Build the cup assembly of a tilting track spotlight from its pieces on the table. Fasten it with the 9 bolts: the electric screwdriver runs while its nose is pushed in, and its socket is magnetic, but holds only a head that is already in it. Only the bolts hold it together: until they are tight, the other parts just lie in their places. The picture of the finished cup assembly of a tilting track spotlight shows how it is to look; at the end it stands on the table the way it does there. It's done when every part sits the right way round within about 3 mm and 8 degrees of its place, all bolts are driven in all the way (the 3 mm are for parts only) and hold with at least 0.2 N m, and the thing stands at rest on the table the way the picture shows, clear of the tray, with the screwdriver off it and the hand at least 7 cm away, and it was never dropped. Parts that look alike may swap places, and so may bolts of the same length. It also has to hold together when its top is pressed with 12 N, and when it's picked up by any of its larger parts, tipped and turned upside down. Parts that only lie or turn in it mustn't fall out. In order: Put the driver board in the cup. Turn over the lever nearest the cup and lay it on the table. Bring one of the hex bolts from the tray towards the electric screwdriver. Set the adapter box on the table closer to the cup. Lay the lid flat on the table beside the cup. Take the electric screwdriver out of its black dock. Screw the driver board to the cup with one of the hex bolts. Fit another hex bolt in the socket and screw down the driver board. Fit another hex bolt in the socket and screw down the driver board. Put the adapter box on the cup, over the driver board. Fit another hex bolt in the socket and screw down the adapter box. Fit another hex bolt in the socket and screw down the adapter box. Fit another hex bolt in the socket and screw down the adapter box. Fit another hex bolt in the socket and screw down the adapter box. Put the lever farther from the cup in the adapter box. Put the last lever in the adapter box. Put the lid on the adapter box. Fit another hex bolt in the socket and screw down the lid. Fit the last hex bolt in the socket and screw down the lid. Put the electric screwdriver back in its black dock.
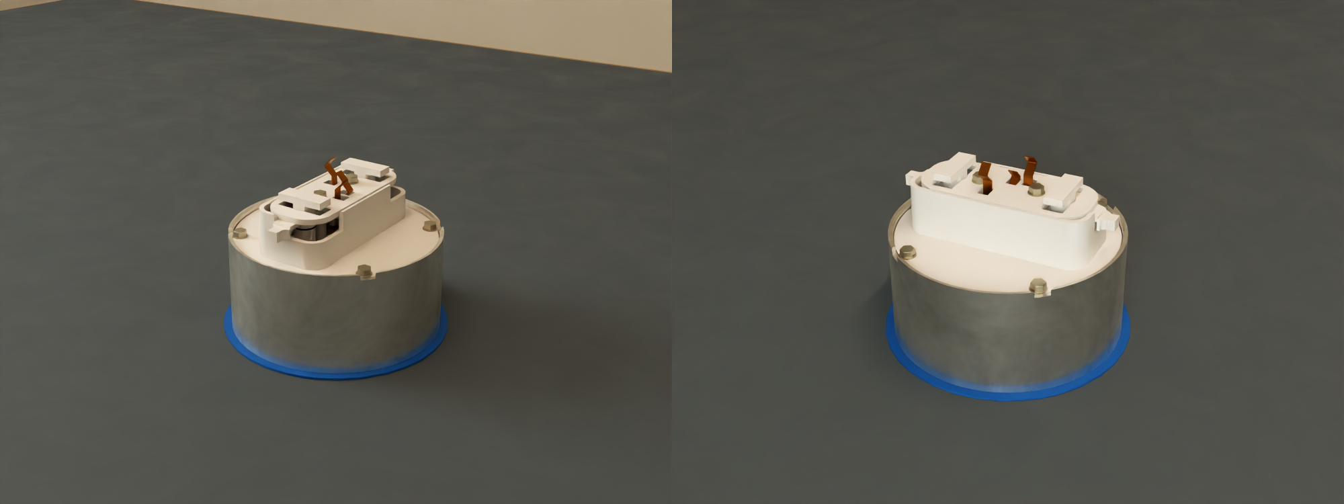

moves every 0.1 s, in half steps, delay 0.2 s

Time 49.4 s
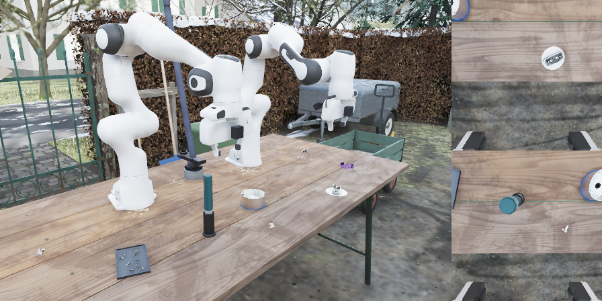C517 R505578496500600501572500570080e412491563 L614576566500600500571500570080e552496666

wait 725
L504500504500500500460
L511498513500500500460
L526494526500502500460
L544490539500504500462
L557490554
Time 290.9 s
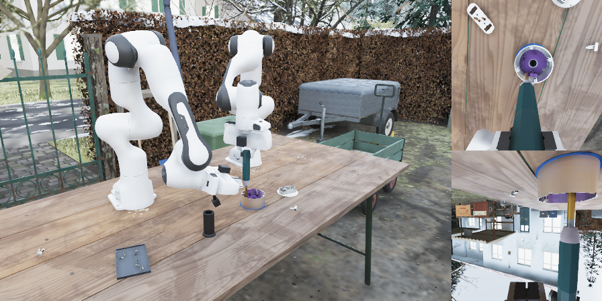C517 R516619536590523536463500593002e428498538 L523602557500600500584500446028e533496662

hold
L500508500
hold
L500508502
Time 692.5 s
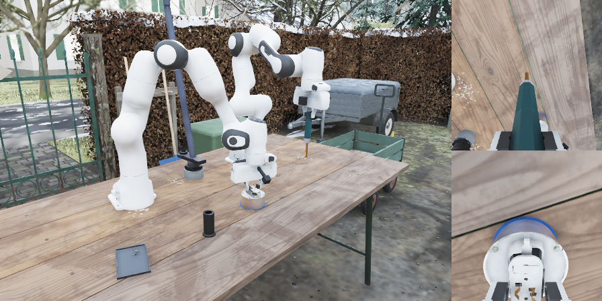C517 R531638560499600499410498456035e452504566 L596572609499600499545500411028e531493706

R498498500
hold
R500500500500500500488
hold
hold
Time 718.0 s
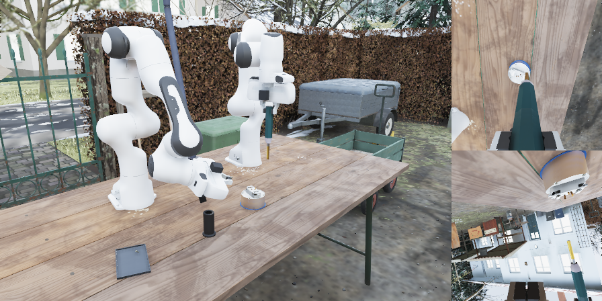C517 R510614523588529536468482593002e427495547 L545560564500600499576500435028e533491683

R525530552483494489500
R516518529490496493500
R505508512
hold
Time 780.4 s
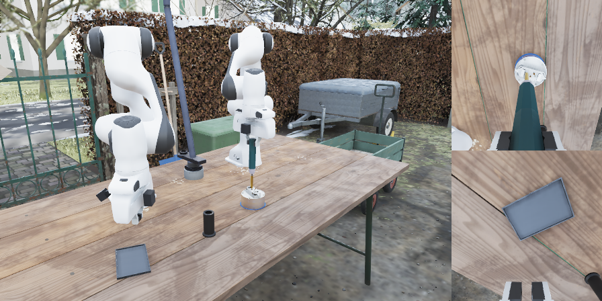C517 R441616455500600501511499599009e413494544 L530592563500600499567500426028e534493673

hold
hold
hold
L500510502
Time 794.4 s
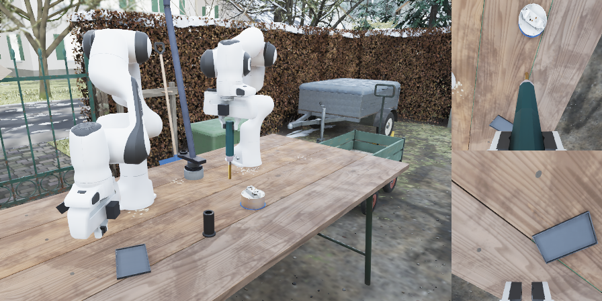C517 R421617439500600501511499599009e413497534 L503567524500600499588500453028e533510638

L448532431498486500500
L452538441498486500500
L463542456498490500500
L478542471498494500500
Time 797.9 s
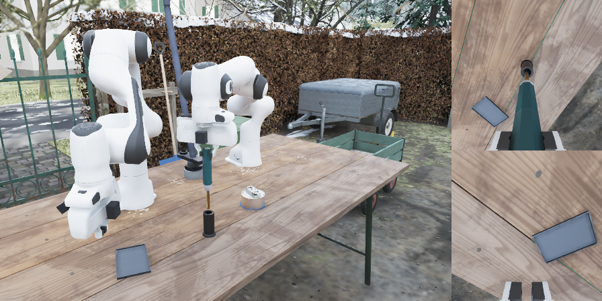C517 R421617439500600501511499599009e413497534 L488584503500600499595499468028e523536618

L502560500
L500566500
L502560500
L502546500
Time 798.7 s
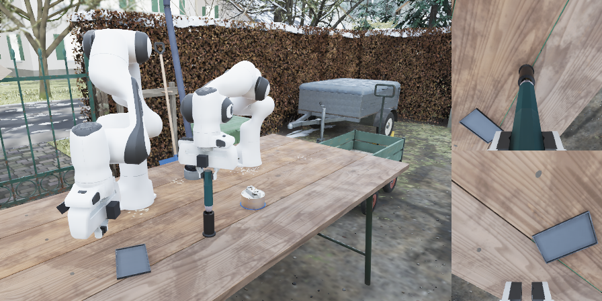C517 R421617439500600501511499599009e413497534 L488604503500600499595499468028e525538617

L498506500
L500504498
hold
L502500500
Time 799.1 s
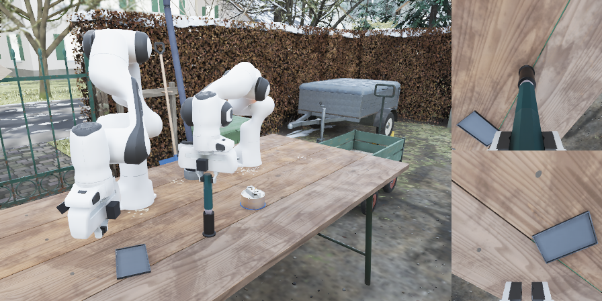C517 R421617439500600501511499599009e413497534 L488607503500600499595499468028e524539617

hold
hold
hold
hold
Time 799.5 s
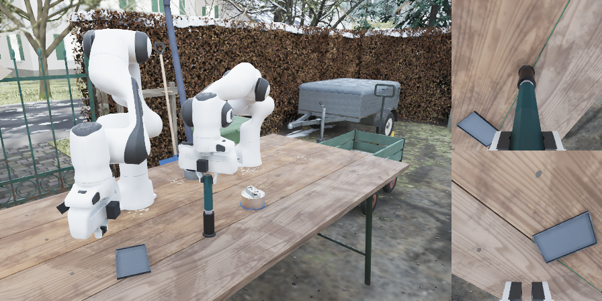C517 R421617439500600501511499599009e413497534 L488607503500600499595500468028e525539617

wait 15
L500502500500500500522
hold
hold
hold
hold
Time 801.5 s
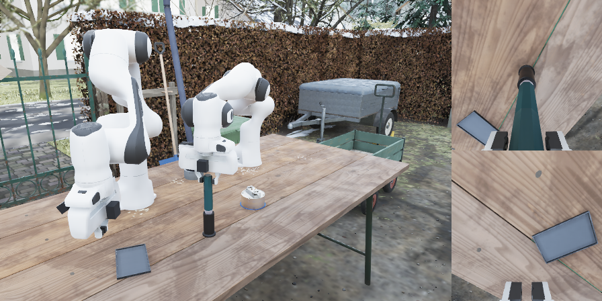C517 R421617439500600501511499599009e413497534 L488607503500600499595500468049e525539617

L500500500
L500498500
L500490500
L502478500
L502462500
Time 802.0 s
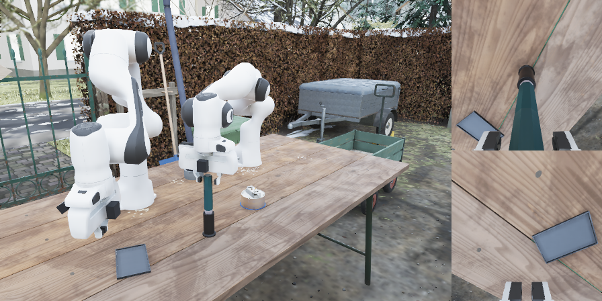C517 R421617439500600501511499599009e413497534 L488607503500600499595500468050e525539617

L500448500
L498434500
L496428500
L498436500
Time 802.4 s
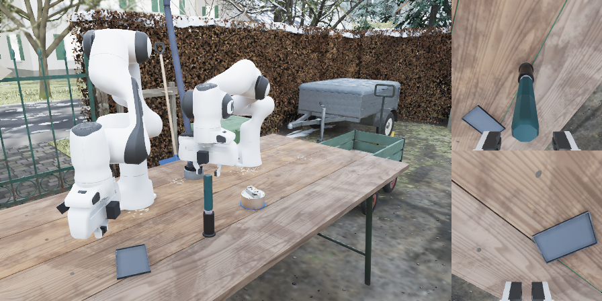C517 R421617439500600501511499599009e413497534 L488596503500600498595500468050e524536618

L498448500
L500468500
hold
hold
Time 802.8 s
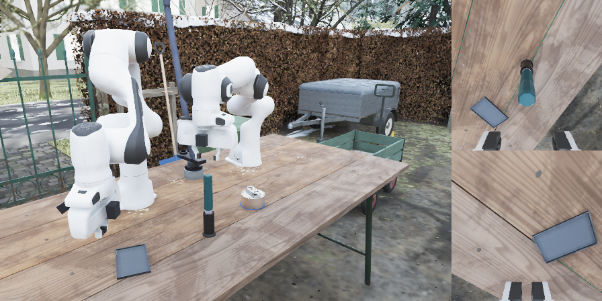C517 R421617439500600501511499599009e413497534 L488584502500600498595500468050e523536618

hold
hold
hold
hold
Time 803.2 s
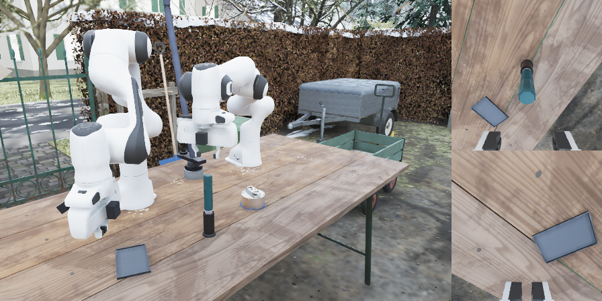C517 R421617439500600501511499599009e413497534 L488585503500600499595500468050e523537618

hold
hold
hold
hold
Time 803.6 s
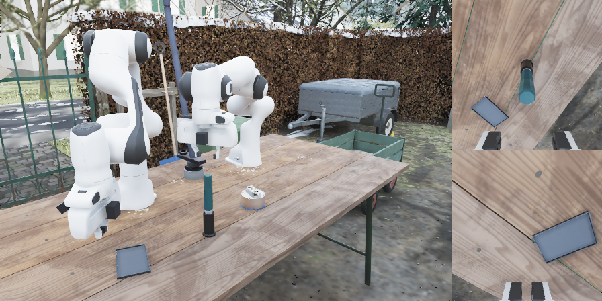C517 R421617439500600501511499599009e413497534 L488585503500600499595500468050e523537618

hold
hold
hold
hold
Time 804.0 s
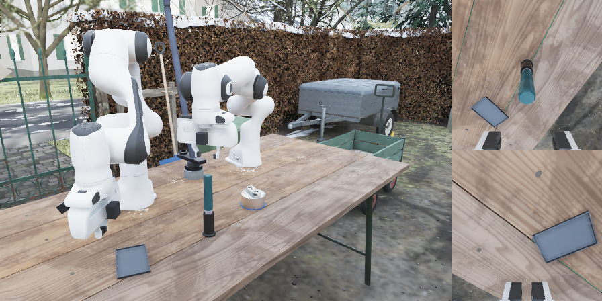C517 R421617439500600501511499599009e413497534 L488585503500600499595500468050e523537618

done
